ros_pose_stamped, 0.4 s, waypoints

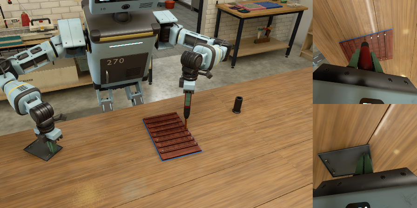R 408 -432 775, 0 0 -100, 72 69 0, 1. L 492 191 946, 0 0 -100, 87 -49 0, 30. Base. Camera 1350 -306 1604, -76 30 -57, 36 93 1
right_pose: {position: {x: 0.4081, y: -0.4323, z: 0.7750}, orientation: {x: 0.394, y: 0.919, z: 0.002, w: 0.001}}
right_gripper: {position: 0.0015}
left_pose: {position: {x: 0.4918, y: 0.1915, z: 0.9457}, orientation: {x: -0.864, y: -0.503, z: -0.001, w: 0.001}}
left_gripper: {position: 0.0305}
base: {forward: 0.0000, left: 0.0000, turn_left: 0.000}

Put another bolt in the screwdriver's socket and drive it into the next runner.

right_pose: {position: {x: 0.4081, y: -0.4323, z: 0.7810}, orientation: {x: 0.396, y: 0.918, z: 0.002, w: 0.000}}
right_gripper: {position: 0.0001}
left_pose: {position: {x: 0.4916, y: 0.1914, z: 0.9417}, orientation: {x: -0.864, y: -0.503, z: 0.001, w: 0.000}}
left_gripper: {position: 0.0003}
base: {forward: -0.0003, left: 0.0005, turn_left: 0.000}
